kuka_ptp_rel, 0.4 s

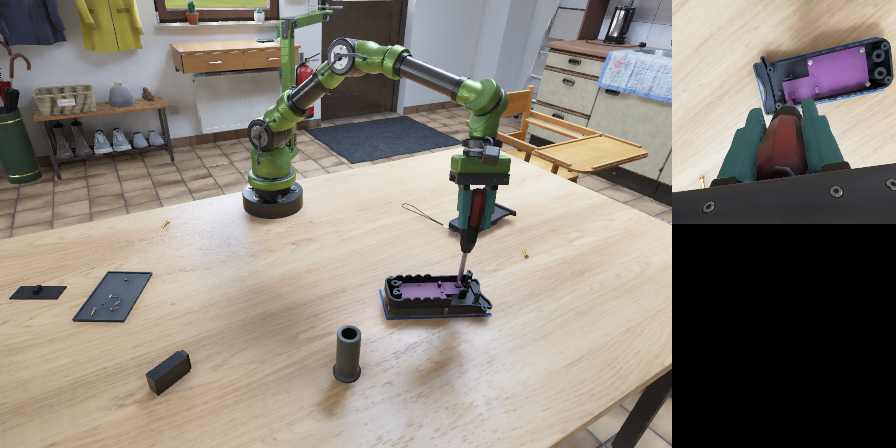R joints 14 43 -13 58 -26 81 -153, 524 -247 184, 9 -26 -96, -95 -31 -1, 32. Camera 453 -982 584, -22 83 -52, 96 28 3

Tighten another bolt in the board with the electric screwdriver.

PTP_REL {A1 0.07, A2 0.41, A3 0.09, A4 0.01, A5 0.17, A6 -0.51, A7 0.28}
GRIP(0.0)
